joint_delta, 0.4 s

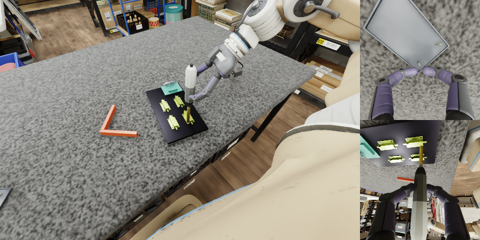R joints 111 84 -86 130 -62 26 -7, 347 -274 166, 25 62 -74, -92 38 1, 20, tips 0 -18 146, 0 18 145. L joints 115 26 -128 82 -64 21 -23, 473 295 25, 1 2 -100, 98 22 1, 9, tips 0 13 130, 0 -13 130. Torso joints 365. Base. Head -37 52. Camera 97 -46 466, 49 -37 -79, -60 -80 0

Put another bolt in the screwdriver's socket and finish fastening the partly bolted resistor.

R496502498502504496498485t500532483i500455470 Lt500499500i500500500 B500500500
